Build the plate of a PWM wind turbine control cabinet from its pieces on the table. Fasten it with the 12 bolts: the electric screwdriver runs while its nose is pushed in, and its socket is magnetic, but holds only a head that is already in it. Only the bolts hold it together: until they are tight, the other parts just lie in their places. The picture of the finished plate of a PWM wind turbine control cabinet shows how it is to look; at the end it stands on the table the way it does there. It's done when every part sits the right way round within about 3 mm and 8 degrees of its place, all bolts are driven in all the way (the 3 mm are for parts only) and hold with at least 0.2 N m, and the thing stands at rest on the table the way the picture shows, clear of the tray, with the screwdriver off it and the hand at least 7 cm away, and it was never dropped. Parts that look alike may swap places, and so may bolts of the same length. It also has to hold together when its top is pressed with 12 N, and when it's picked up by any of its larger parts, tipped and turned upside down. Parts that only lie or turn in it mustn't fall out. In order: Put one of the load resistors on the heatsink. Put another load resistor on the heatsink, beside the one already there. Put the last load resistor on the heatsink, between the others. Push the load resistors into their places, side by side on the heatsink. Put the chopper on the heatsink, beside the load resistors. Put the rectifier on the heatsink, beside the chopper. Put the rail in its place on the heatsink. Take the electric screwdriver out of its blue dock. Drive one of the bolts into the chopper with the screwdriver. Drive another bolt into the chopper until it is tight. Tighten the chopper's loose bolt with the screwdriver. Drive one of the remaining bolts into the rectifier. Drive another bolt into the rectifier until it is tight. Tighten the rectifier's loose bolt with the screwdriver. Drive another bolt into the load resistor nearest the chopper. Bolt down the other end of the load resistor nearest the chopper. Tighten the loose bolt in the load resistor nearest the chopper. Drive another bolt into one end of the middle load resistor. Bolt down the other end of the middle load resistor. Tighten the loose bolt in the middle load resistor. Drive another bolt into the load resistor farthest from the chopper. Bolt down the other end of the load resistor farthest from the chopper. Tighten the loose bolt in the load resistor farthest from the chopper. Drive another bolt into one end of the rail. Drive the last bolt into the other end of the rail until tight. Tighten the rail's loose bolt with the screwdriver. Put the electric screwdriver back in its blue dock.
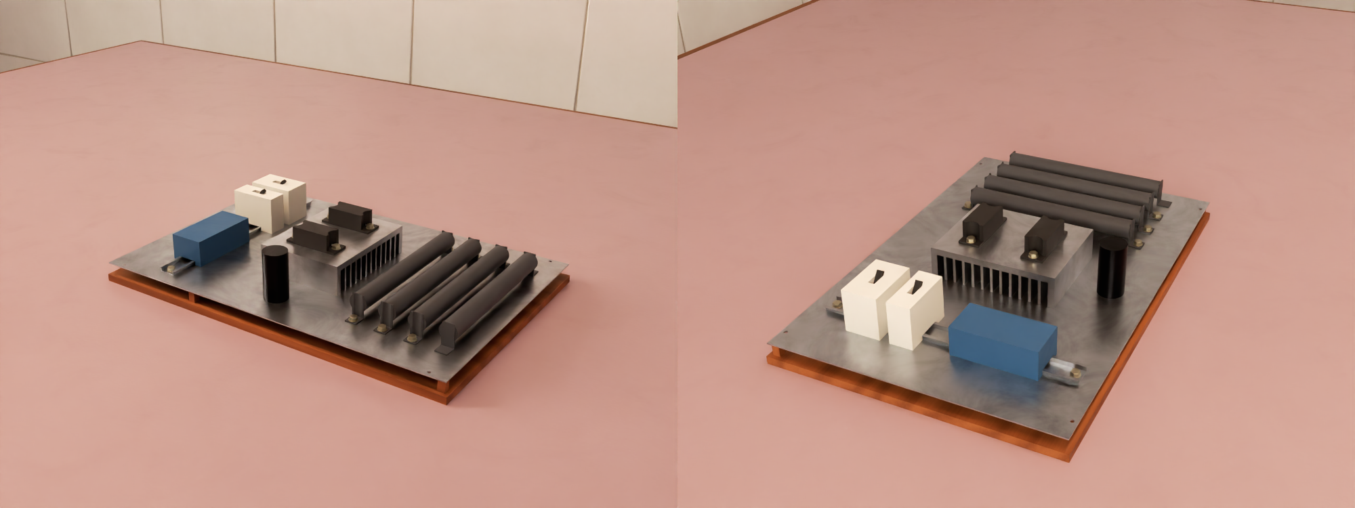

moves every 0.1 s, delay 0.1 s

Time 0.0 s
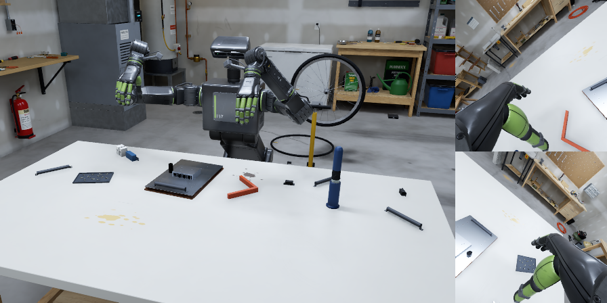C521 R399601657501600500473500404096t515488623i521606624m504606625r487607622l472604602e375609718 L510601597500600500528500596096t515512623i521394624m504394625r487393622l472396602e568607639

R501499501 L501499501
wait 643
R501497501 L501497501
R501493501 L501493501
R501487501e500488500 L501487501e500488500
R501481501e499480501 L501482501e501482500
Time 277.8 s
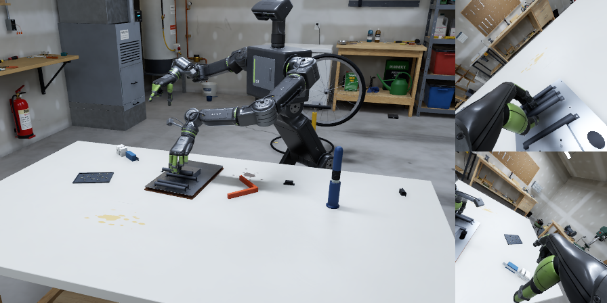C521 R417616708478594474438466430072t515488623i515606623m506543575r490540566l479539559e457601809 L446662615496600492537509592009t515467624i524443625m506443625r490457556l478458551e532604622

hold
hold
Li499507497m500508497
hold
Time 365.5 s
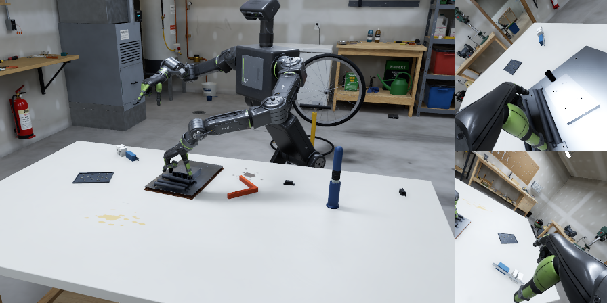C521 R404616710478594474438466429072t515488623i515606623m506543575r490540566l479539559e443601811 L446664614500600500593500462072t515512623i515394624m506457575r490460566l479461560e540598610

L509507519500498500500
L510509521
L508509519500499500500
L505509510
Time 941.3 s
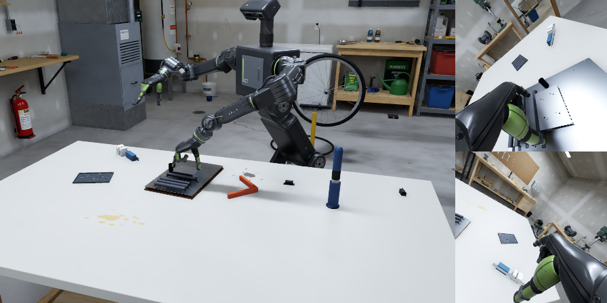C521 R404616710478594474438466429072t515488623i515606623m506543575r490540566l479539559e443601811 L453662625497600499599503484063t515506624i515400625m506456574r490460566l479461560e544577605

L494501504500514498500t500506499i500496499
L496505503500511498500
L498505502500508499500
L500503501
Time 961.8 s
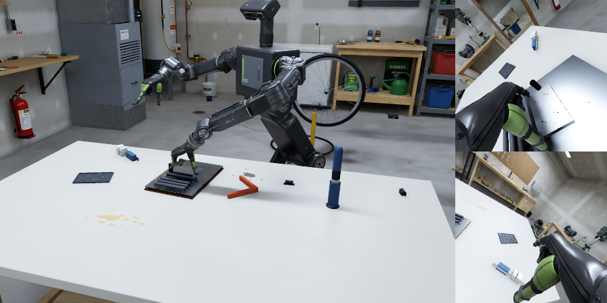C521 R404616710478594474438466429072t515488623i515606623m506543575r490540566l479539559e443601811 L450667627498600501594502465071t515512623i515396624m506456574r490460566l479461560e539584607

L501503501
L501501500
L500501500
L500501499
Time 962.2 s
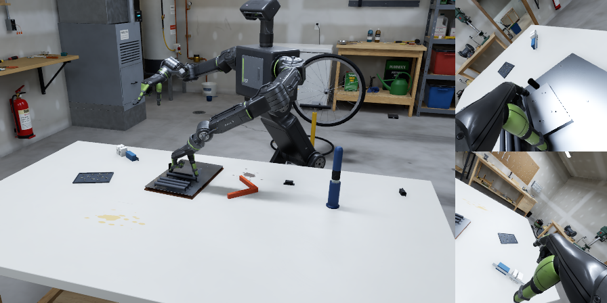C521 R404616710478594474438466429072t515488623i515606623m506543575r490540566l479539559e443601811 L450669627498600501594502465071t515512623i515396624m506456574r490460566l479461560e539585607

L500500499
L500499498
L500499498
L500499497
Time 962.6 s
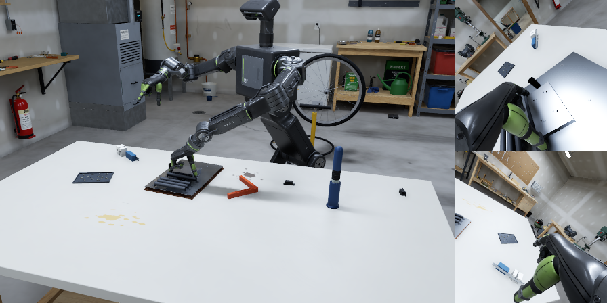C521 R404616710478594474438466429072t515488623i515606623m506543575r490540566l479539559e443601811 L450670626498600501594502465071t515512623i515396624m506456574r490460566l479461560e539586607

L500500496
L499500496
L499501496i500498499
L499501496
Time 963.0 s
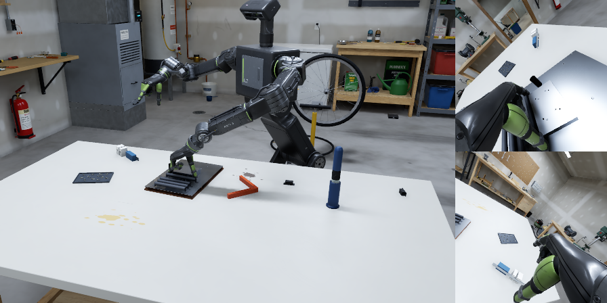C521 R404616710478594474438466429072t515488623i515606623m506543575r490540566l479539559e443601811 L449670625498600501594502465071t515513623i515396624m506456574r490460566l479461560e539587608

L500502496
L500501497
L499500497
L499500497
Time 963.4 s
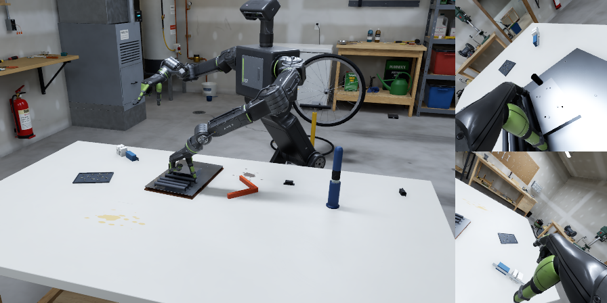C521 R404616710478594474438466429072t515488623i515606623m506543575r490540566l479539559e443601811 L449671623498600501594502465071t515513623i516398625m506456574r490460566l479461560e539589608

L500500497i499495498
Li500496499
Li500497499
L501499501
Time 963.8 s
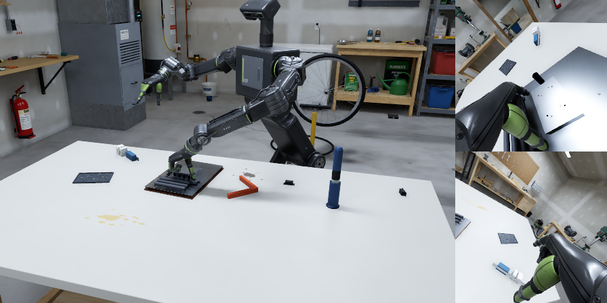C521 R404616710478594474438466429072t515488623i515606623m506543575r490540566l479539559e443601811 L448671622498600501594502465071t515512623i515395624m506456574r490460566l479461560e538589608

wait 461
L501498500
L501495500
L501490500e499492499
L502485500
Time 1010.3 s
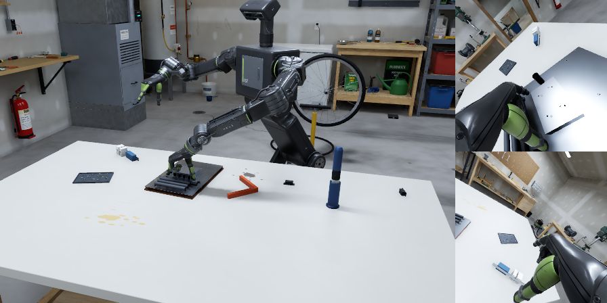C521 R404616710478594474438466429072t515488623i515606623m506543575r490540566l479539559e443601811 L448670622498600501594502465072t515512623i515394624m506456574r490460566l479461560e538589608

L503481500500498500500t500498501i500502501
L505478500500495501500
L507480499500491502500t501494501i500504501
L509490496500486502500t501496501i500503501
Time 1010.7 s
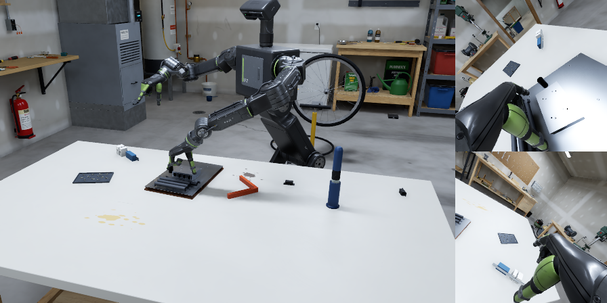C521 R404616710478594474438466429072t515488623i515606623m506543575r490540566l479539559e443601811 L449663622498600501595502468070t515511623i515396624m506456574r490460566l479461560e540582606

L509498495500483502500t500493502i500505501m500500499l500500499e504484498
Re499503498 L509500497500483502500t500489503i500509502m500500497r500499498l500500497e508495497
L509500498500483503500t500488502i500511502r500500497
L510501497500483503500t500486502i500513502m500500497r500500497l500500497
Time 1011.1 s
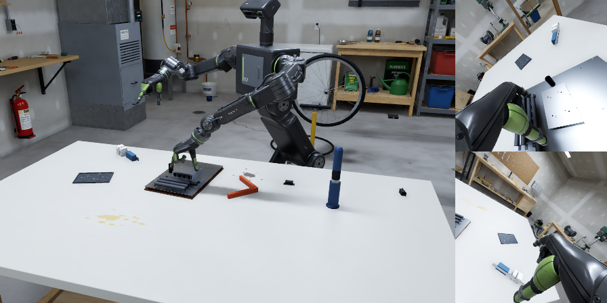C521 R404616710478594474438466429072t515488623i515606623m506543575r490540566l479539559e443600811 L452661620494600500599505491057t515502626i515404627m506456573r490460565l479461558e544576605

L508497495500482503500t500494501i500506501m500500497r500500497l501500498
L509500496500482503500t500494500i500506500m500500497r500500497l501499498
L508500496499482503500t500500499i500501500m500500497r500500497l500499498
L508500496499482503500t500497500i500503500m500500497r500500497l500500498
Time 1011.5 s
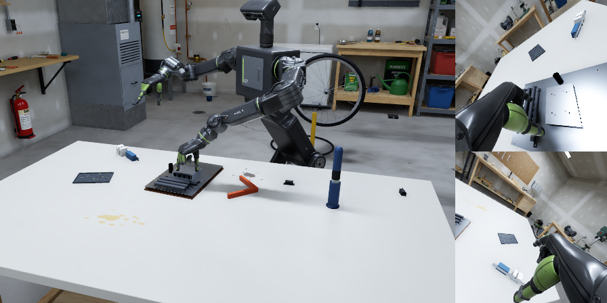C521 R404616710478594474438466429072t515488623i515606623m506543575r490540566l479539559e442601811 L456661619491600498598509517040t515491628i515416628m506456569r490460561l480460555e552584603

L508500496500482503500t500501500i500499500m500500497r500499497l500500498
L509500496500482503500t500497500i500503500m500500497r500499497l500500498
L509500497499482503500t500501499i500499499m500500497
L509501497499482503500t500498500i500502500m500499498r500499498l500499499e498508502
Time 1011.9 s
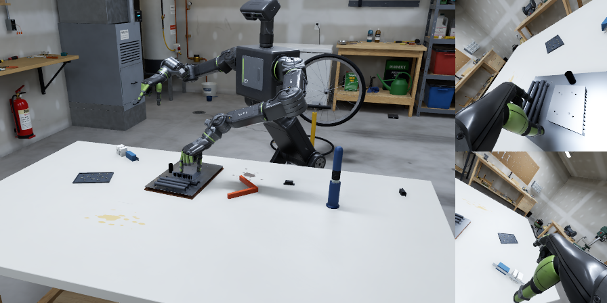C521 R404616710478594474438466429072t515488623i515606623m506543575r490540566l479539559e442601811 L459661616488599494590514542037t515489627i515418628m506456565r490459558l479460552e555590604

L508501497500483503500t500501499i500498499m500499498l500499499
L508501496500483502500t500497499i500503499m500499499r499499499
L509501497500483502500t500500499i500499499r499499499l500499499
L509500497499482503500t500495499i500505499
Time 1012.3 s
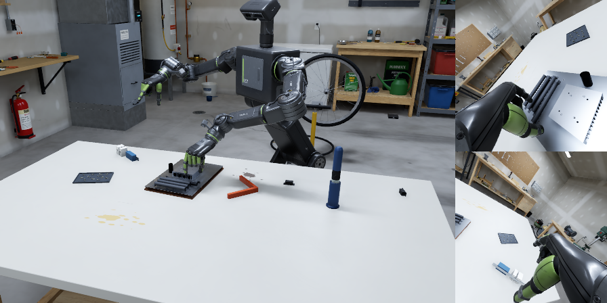C521 R404616710478594474438466429072t515488623i515606623m506543575r490540566l479539559e442601811 L463662614486599490575517564035t515487626i515419627m506455562r490458556l479459551e555593605

L509501497499482503500t500496499i500504499r500499499
L509501497500483502500t500487497i501514497r500499500
L510501497500483502500t500483496i501517496e492505503
L509500497499484502500t501482496i501517496
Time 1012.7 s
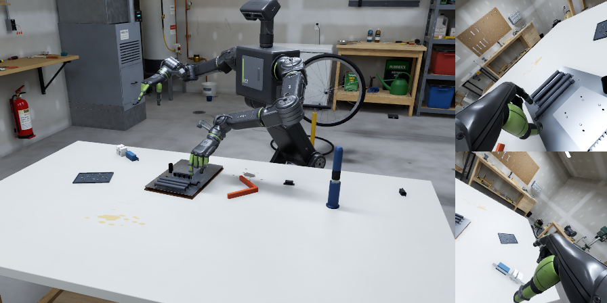C521 R404616710478594474438466429072t515488623i515606623m506543575r490540566l479539559e442601811 L466663613485598486554520582025t516481625i516426626m506455562r490457555l478458550e553598606

L507501497499486502500t500490498i500508498
L506505498500489502500t501492499i501507499
L504507498500492501500t500493499i501506499
L503508499t501493499i501507499
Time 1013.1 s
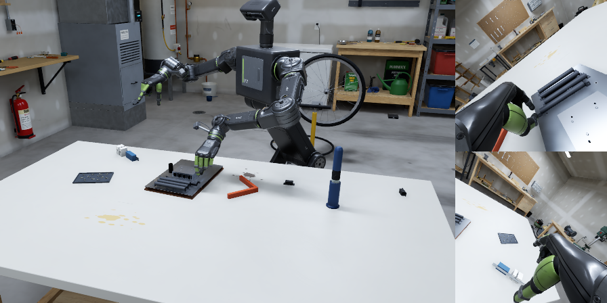C521 R404616710478594474438466429072t515488623i515606623m506543575r490540566l479539559e442601811 L469664611485597482535522591000t516464621i517442622m507455562r490457555l478458550e550600607

L501506500t500494499i500506499
L501502500t500494499i500506499l500500501
Lt500493498i501507498
Lt500492498i501508498
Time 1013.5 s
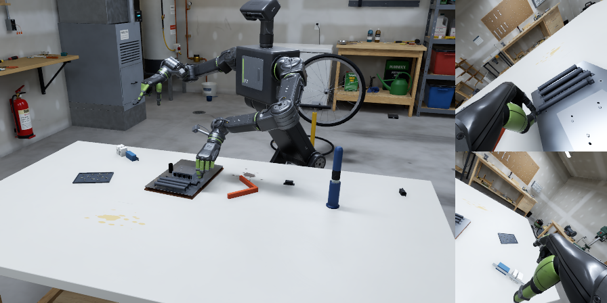C521 R404616710478594474438466429072t515488623i515606623m506543575r490540566l479539559e442601811 L470667611486597482532522592000t516458621i517447622m507455562r490457556l478458551e550602608

hold
Lt501491497i502509497
Lt501490497i502510496
hold
Li501510496
Lt501490496i501511496
hold
Lt501489496
hold
Li502512495
Lt501488496
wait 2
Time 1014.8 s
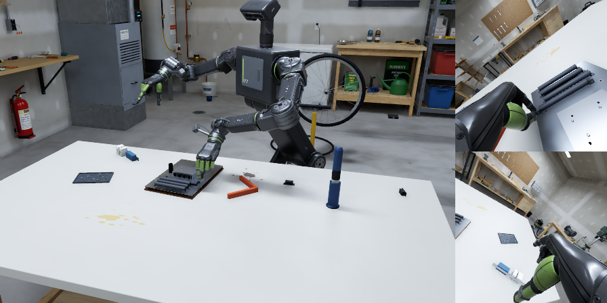C521 R404616710478594474438466429072t515488623i515606623m506543575r490540566l479539559e442601811 L470667611486597482532522592000t515458623i517448624m507455562r490457556l478458551e550602608

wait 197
L500499499502500500500
L499500497505500498500
L499500495509501497500
L499500495511501496500
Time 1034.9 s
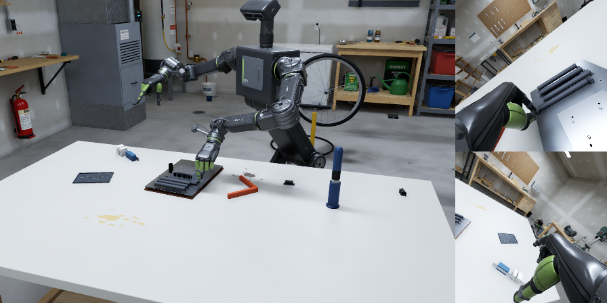C521 R404616710478594474438466429072t515488623i515606623m506543575r490540566l479539559e442601811 L469667610488598487533516593000t515458623i517448624m507455562r490457556l478458551e550602608

L499500495511501496500
L499501496509501497500
L499501497506500498500
L500502499
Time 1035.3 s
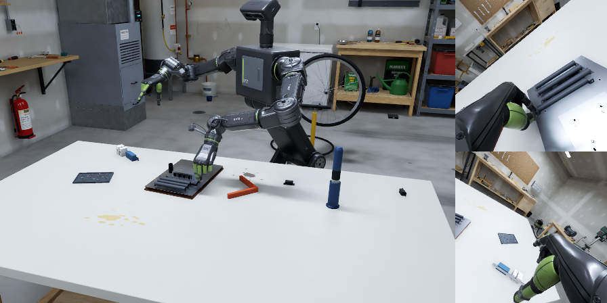C521 R404616710478594474438466429072t515488623i515606623m506543575r490540566l479539559e442601811 L469668609493600502535501594000t515458623i517448624m507455562r490457556l478458551e552599607

L500502501
L501502501
L501502501
hold
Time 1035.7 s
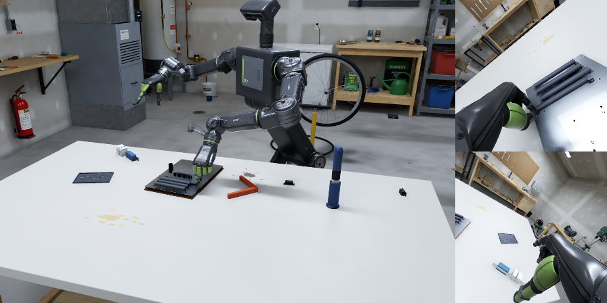C521 R404616710478594474438466429072t515488623i515606623m506543575r490540566l479539559e442601811 L468669609493600503534500594000t515458623i517448624m507455562r490457556l478458551e551600607

L502501501
L502501501
L502501501
L501500501
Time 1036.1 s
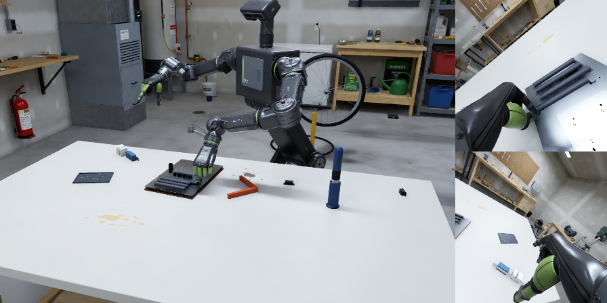C521 R404616710478594474438466429072t515488623i515606623m506543575r490540566l479539559e442601811 L469670609493600503534500594000t515456623i517450623m507455562r490457556l478458551e551600607

L502500502
L502501502
L502501502e498498500
L501500502
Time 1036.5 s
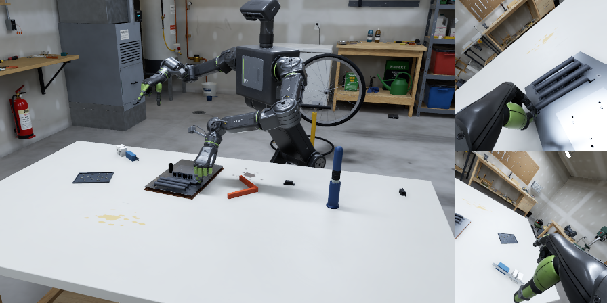C521 R404616710478594474438466429072t515488623i515606623m506543575r490540566l479539559e442601811 L469671610493600503534500594000t515456623i517450623m507455562r490457556l478458551e551601607

L501500502
L501501501
L501502501
hold
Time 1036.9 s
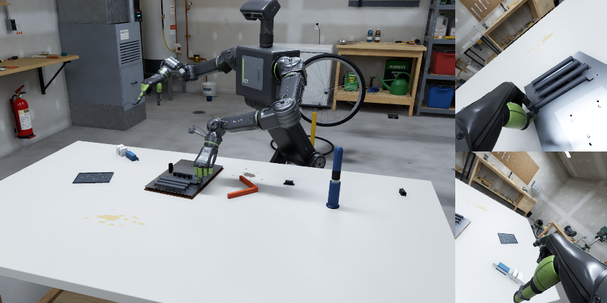C521 R404616710478594474438466429072t515488623i515606623m506543575r490540566l479539559e442601811 L469671610493600503534500594000t514456623i517450623m507455562r490457556l478458551e551600607

Lt502495498i501505498m500500501r500500501
Lt503495498i501506498m500500502r500501501l501501501
Lt503493497i501507497r500501501
Lt502495498i501505498
Lt502499500i500501500m500501502r500500502l500501501
Lm500501503r500501502l500501502
Lm500501503r500501503l500501502
Li500502499l501500502
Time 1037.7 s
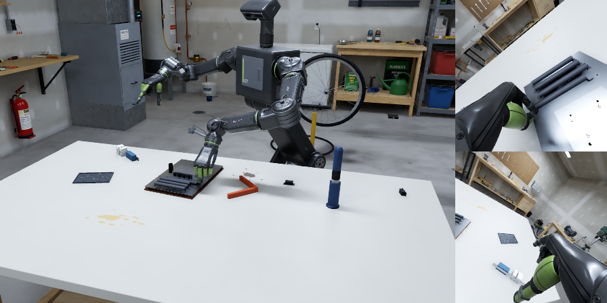C521 R404616710478594474438466429072t515488623i515606623m506543575r490540566l479539559e442601811 L469671611493600503534500594000t515456623i517450624m507456566r490458558l478460553e551600607

Lm500500501
Lm500500501
hold
L502502501
hold
L502502501
hold
L502503502
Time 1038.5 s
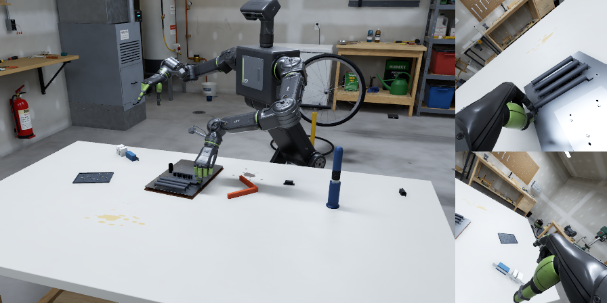C521 R404616710478594474438466429072t515488623i515606623m506543575r490540566l479539559e442601811 L469671611493600503534500594000t515457623i517450624m507456568r490459561l479460555e551600607

hold
L502503503
L502503502
L502503502t500498499
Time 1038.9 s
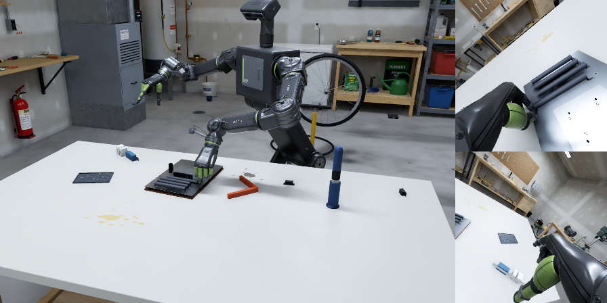C521 R404616710478594474438466429072t515488623i515606623m506543575r490540566l479539559e442601811 L469672612493600503534500594000t515457623i517451623m507456568r490459561l479460555e551601607

hold
L501500501t501496499
L501501501t501495499i501504499
L501499500t501494498i501505498m500500499r500500499
Lt501493497i501506498m500500498l500500499
Lt502491497i501507497r500499498
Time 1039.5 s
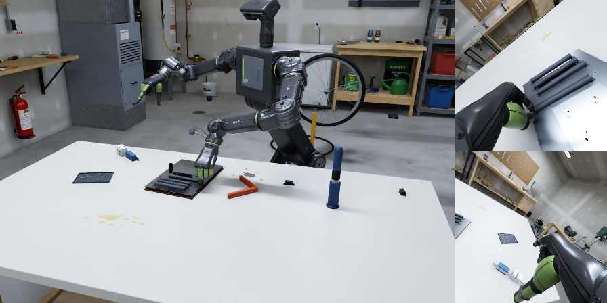C521 R404616710478594474438466429072t515488623i515606623m506543575r490540566l479539559e442601811 L470672612493600503534500594000t515458623i517449624m507456568r490459560l479460555e551601608

Lt502491497i501508497m500499498l500499498
Lt502490496i502509496m500499498r500499498
Lt502489496i502510496
Lt502488495i502511495m500500498r500500498l500500499
Lr500500499l500500499
Lt503488495r500499499
Lm500500499r500499499l500499499
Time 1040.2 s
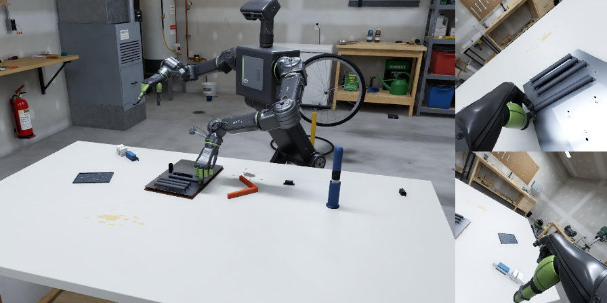C521 R404616710478594474438466429072t515488623i515606623m506543575r490540566l479539559e442601811 L470672612493600503534500594000t514456622i518450624m507455564r490457556l479458551e551601608

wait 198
L500499500
L498499500
L497499500
L497499500
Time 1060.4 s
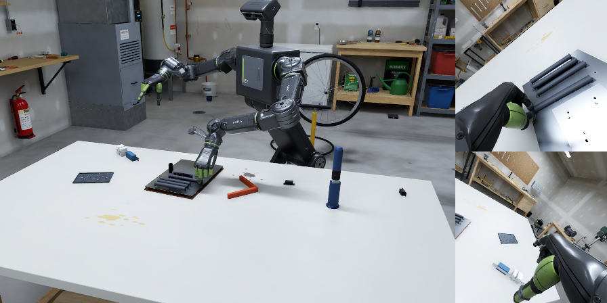C521 R404616710478594474438466429072t515488623i515606623m506543575r490540566l479539559e442601811 L469673612493600503534500594000t514456622i518451624m507455563r490457556l479458551e550601608

L497499500
L497499500
L498500500t504489496
L498500500
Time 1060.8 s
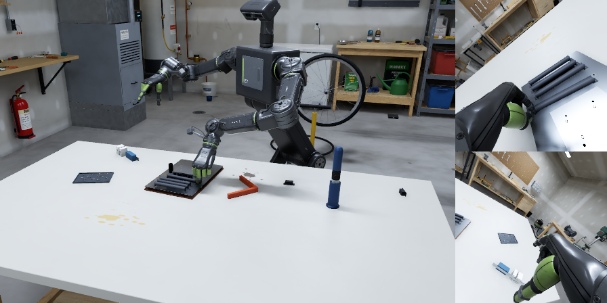C521 R404616710478594474438466429072t515488623i515606623m506543575r490540566l479539559e442601811 L467673611493600503534500594000t511452621i518454622m507455563r490457556l479458551e549601608

L498499500
L498499500
L498499500
L498499500t505497499i500501500
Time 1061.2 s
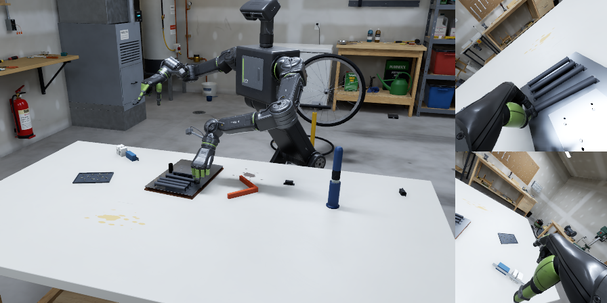C521 R404616710478594474438466429072t515488623i515606623m506543575r490540566l479539559e442601811 L466673611493600503534500594000t511448619i519460619m507455563r490457556l479458551e548602608

L498498500
hold
L500499500
Lt505497499i500501499
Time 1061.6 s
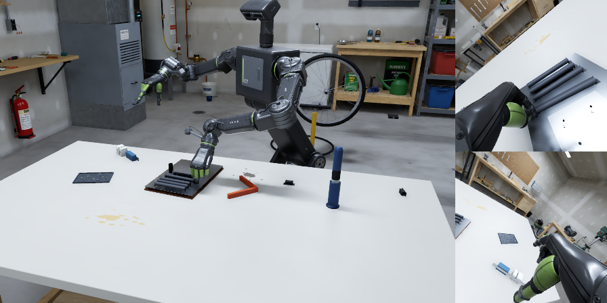C521 R404616710478594474438466429072t515488623i515606623m506543575r490540566l479539559e442601811 L465672611493600503534500594000t512447619i519460620m506455563r490457556l479458551e547602609

hold
Li500501500
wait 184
L502498500
L503497499
L503495499
L503493499
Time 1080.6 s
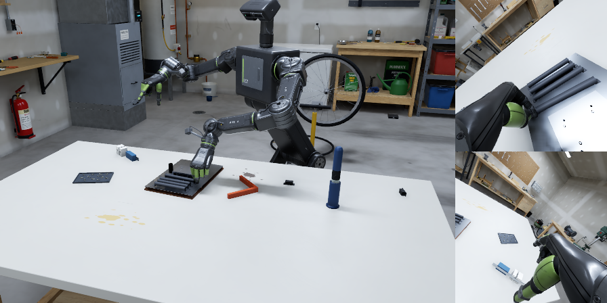C521 R404616710478594474438466429072t515488623i515606623m506543575r490540566l479539559e442601811 L466672611493600503534500594000t512447619i519460620m507455563r490457556l479458551e548601609

L503489499
L503485499
L503481499
L503479499
